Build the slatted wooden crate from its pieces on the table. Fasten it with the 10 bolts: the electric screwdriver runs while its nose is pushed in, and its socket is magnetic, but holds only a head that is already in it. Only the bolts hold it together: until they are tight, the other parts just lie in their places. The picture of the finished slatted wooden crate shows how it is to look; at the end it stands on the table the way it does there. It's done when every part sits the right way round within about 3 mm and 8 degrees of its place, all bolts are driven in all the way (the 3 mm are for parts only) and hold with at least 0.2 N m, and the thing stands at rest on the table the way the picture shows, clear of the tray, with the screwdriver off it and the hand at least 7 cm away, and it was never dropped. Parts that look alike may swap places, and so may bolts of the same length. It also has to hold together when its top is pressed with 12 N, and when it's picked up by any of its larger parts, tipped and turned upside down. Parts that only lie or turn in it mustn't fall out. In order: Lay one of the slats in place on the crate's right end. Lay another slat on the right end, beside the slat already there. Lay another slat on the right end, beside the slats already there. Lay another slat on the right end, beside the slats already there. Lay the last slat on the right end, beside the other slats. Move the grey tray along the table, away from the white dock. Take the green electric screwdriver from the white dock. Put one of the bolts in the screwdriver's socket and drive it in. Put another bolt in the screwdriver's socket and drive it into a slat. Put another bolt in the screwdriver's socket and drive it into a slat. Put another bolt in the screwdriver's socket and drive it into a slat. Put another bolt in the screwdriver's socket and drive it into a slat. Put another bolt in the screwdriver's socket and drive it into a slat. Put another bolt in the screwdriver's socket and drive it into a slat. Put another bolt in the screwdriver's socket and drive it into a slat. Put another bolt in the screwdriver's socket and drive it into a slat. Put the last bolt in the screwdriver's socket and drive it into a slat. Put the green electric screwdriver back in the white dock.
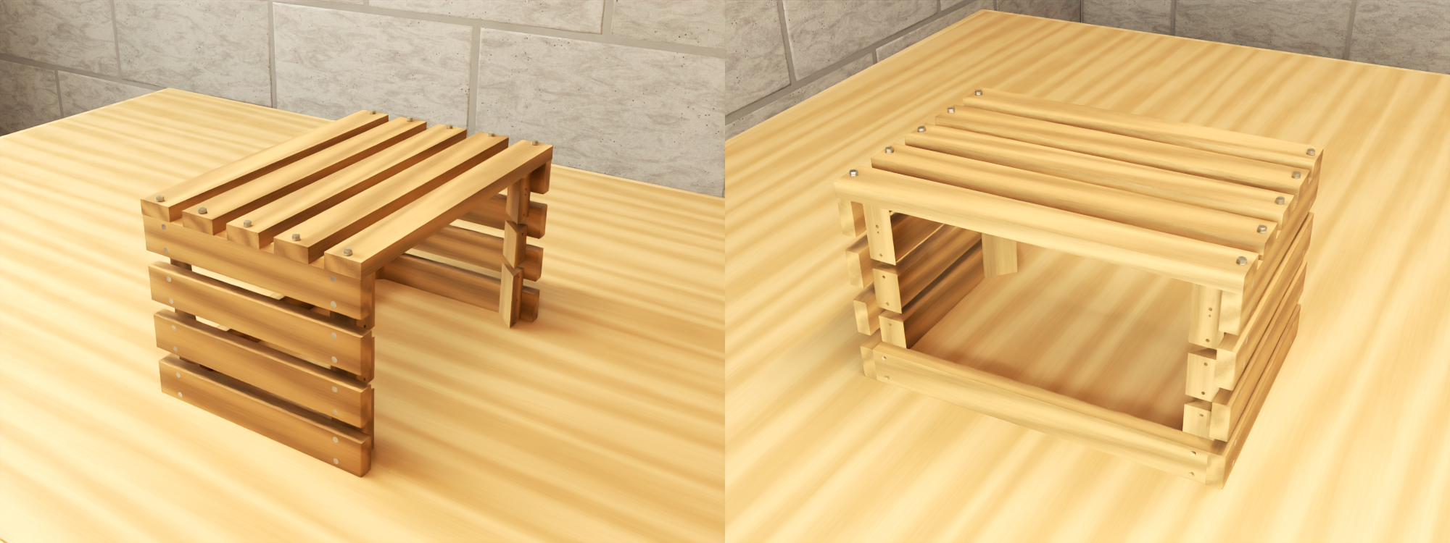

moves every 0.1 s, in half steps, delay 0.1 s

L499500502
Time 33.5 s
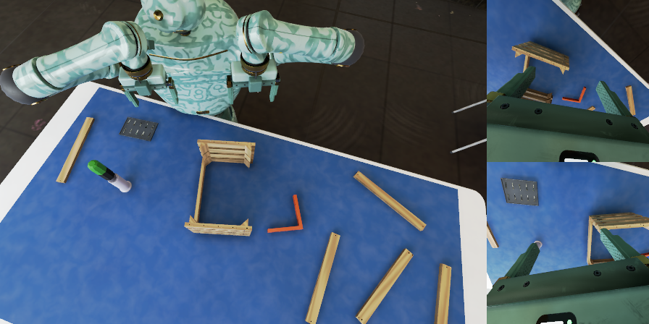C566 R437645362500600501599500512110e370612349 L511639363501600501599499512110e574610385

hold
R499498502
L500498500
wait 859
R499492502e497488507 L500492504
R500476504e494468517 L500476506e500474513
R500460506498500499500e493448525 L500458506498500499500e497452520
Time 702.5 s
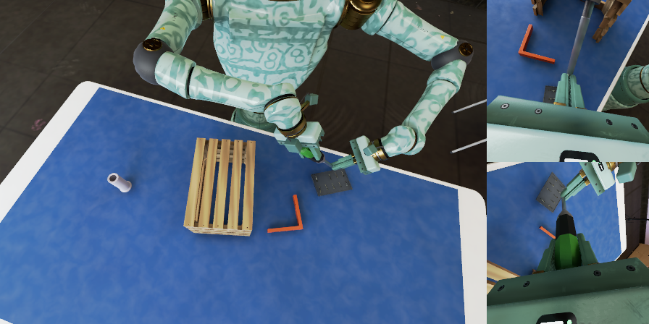C566 R552646319554583483574444464034e455595351 L581679326430571491485498599001e657620390

R506494500481478499500
R506494500477474498500
R504496501478476496500
R500496500481476495500
R500498500480476497500
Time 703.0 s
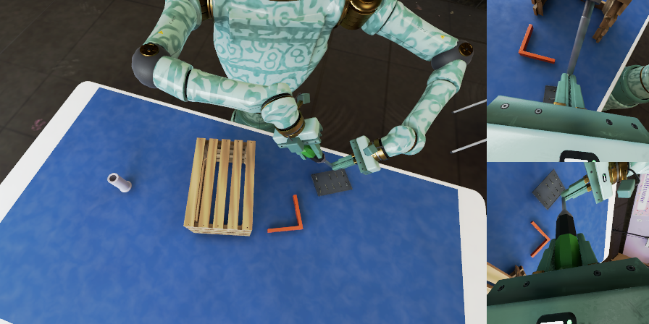C566 R553645319559578480578439490034e452599351 L581679326430571491485498599001e657620390

R500498500478476496500
R500500500478474496500
R503496499480476497500
R504496501479476499500
R506494502477476498500
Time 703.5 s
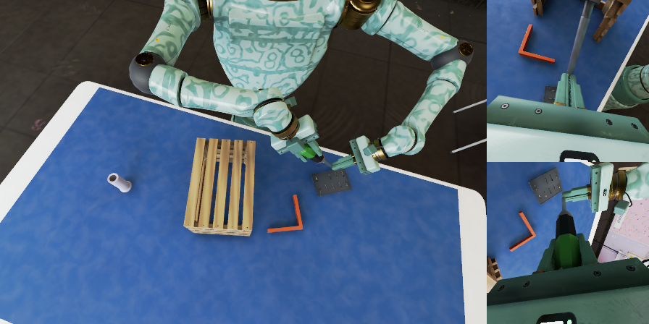C566 R554645318566573481575437520034e449604352 L581679326430571491485498599001e657620390

R504496501478476496500
R501496503478476496500
R499496502478476496500
R499496502478476496500
R499496502484482496500
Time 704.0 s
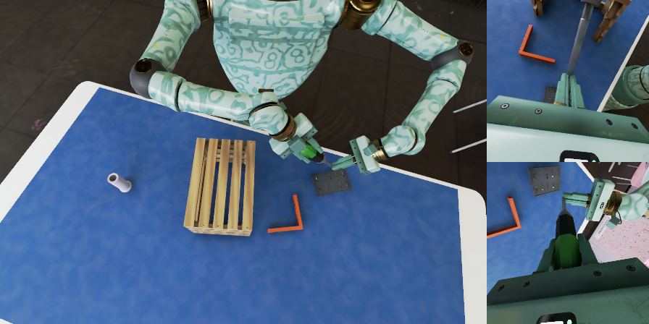C566 R555644318572567484565442549034e447610353 L581679326430571491485498599001e657620390

R499496502492490499500
hold
hold
hold
hold
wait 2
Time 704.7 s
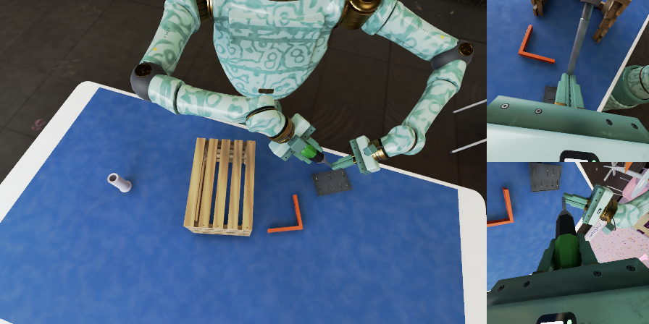C566 R555644318574566485561444556034e446611353 L581679326430571491485498599001e657620390

hold
hold
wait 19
L500500500500500500514
L500500500500500500508
L499500502
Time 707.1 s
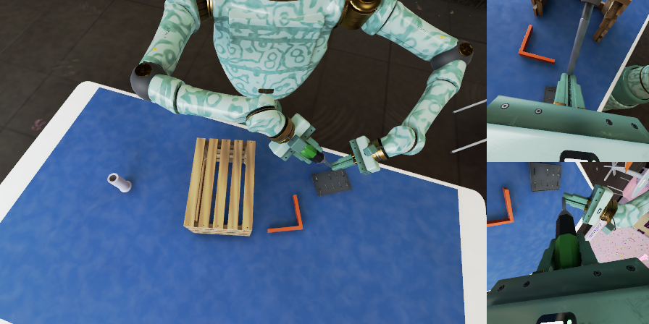C566 R555644318573566485561445556034e447611353 L581679326430571491485498599007e657620390

hold
hold
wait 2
R497496501 L506494502
R496492500 L510488502
R491486501 L515488501499496497500
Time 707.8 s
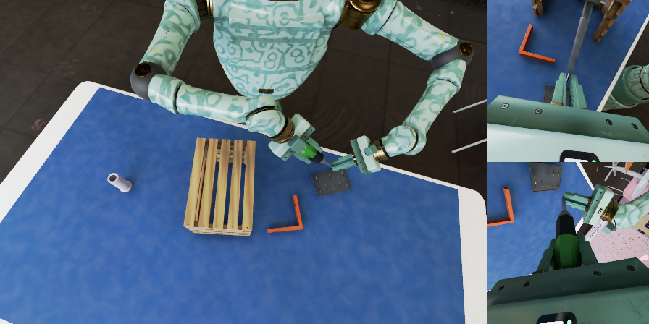C566 R555644318573566485561445556034e446611353 L582678326430571491485498599007e657619391

R483480504499500502500 L516490502500490496500
R473476509498500506500 L515500501503482493500
R467476513499500508500 L510512497504474489500
R463478520498500512500 L507520494503470486500
R462482527496498518500e479454509 L507524494504466484500
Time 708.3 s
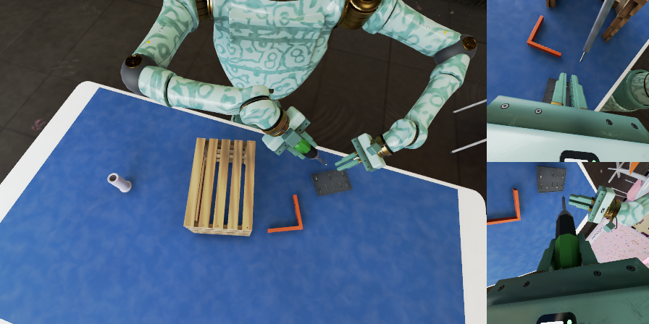C566 R548639321569571484565450557034e441605354 L585680325439577481467498594007e659617394

R462486528497498520500 L507524494506466485500
R462486528497500518500 L507524494507466488500
R462486528497500518500 L506526496507466486500
R462484528497498520500 L506526496509464486500
R461484530497498520500 L505526498509464488500
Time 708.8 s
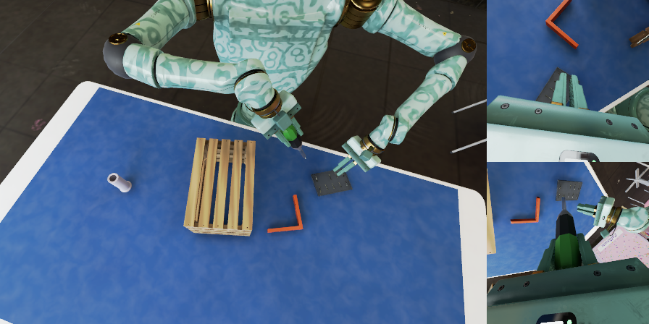C566 R538635328555582482572464559034e437593357 L587687322458585470439498579007e657618391

R461484530497498520500 L505526498511466489500
R462484528497498520500 L505524498511466487500
R460484528497500520500 L507524498511464487500
R460486528497500518500 L506526500512466490500
R462484528497498518500 L504526500514466492500
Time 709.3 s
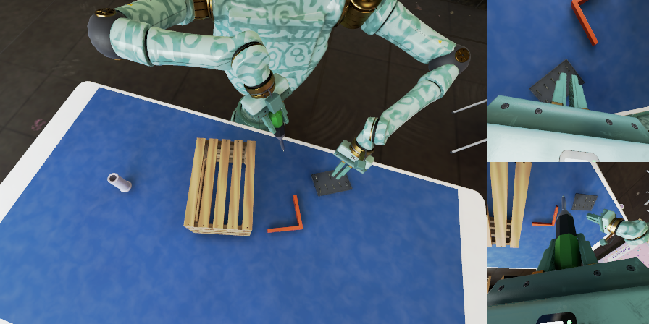C566 R528632335541589481577478561034e435584360 L589694321475591468419498558007e655621387

R460484528497498520500 L504526500514466492500
R460484528497500520500 L506524500514466492500
R462486528497500520500 L504524501514466492500
R464486527497498520500 L504524501515466495500e477508470
R468492522496498516500 L504526501515466495500
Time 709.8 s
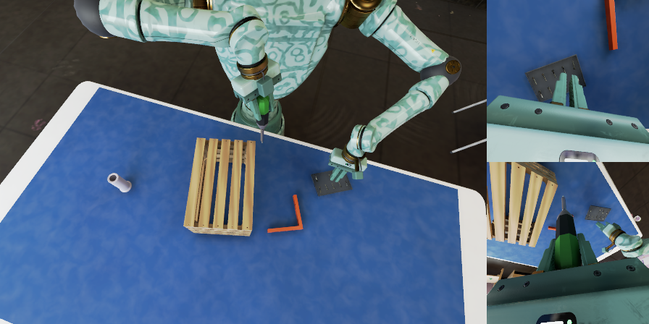C566 R517628343522595478578496562034e433573366 L591702321492597476403498526007e648625379

R477500515498500512500 L503524499514466497500
R486506510 L500524500516466497500
R493506506 L502524501515466499500
R497504503499500502500 L501524503515466499500
L501524503515466499500
